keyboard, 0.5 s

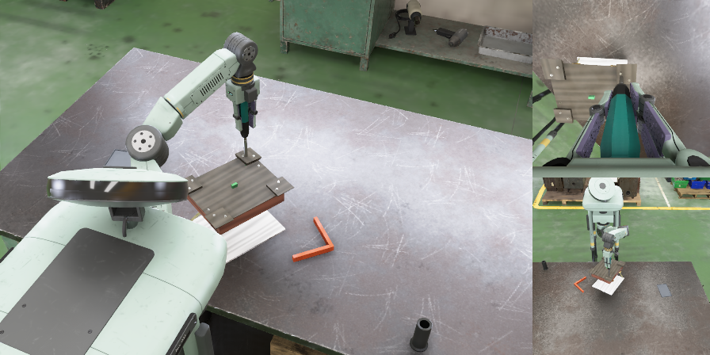R -78 1111 1407, 0 100 -1, 78 1 63, 27. Base. Camera 1448, -1 69 73, 100 1 0

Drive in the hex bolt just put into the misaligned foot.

> d1 f5 x26
